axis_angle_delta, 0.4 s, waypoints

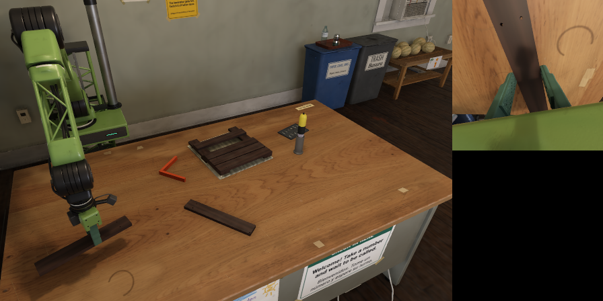R 911 -12 98, 0 -1 -100, 96 28 0, 47. Base. Camera 1696 81 876, -75 35 -56, 43 90 -1

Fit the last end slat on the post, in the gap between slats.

position: 0.0 0.0 0.4; gripper: 3.7
base: 0.0 0.0 0.0
